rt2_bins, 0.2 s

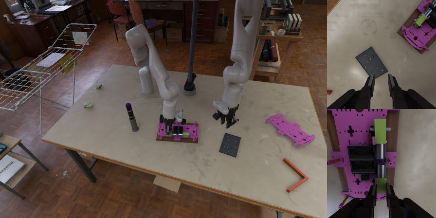R 461 -23 823, 1 -10 -100, 98 19 -1, 18. L 410 293 931, 0 1 -100, -64 -76 -1, 29. Camera 1136 250 1712, -66 -28 -69, -32 94 -8

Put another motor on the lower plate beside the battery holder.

0 127 128 128 128 128 128 229 128 128 128 128 128 128 167
